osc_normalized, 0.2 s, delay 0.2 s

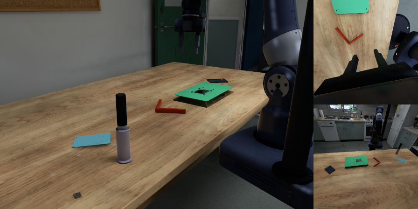R 483 10 269, -5 8 -100, -85 -53 0, 50. Base. Camera -328 726 417, 78 -54 -33, -57 -82 -1

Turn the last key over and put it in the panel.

[-0.103, 0.191, 0.003, 0.007, 0.016, 0.387, 0.09, 0.000, 0.000, 0.000]
